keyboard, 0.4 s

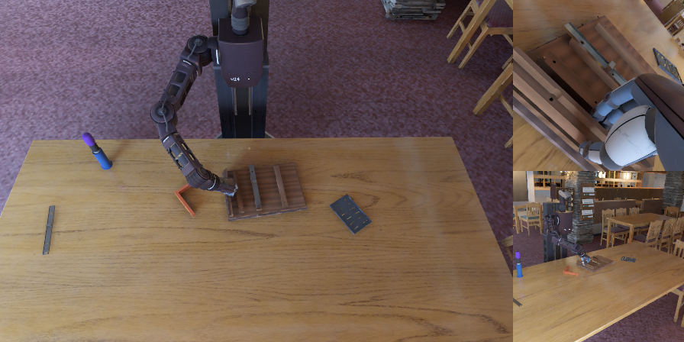R -95 1144 607, 3 100 0, 97 -3 24, 11, tips 12 26 105, 20 51 105, 5 49 106, -8 34 51, -18 34 46. Base. Camera 1180, 1 85 52, 100 -2 0

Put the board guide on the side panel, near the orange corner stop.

> f3 q1 l1 x11
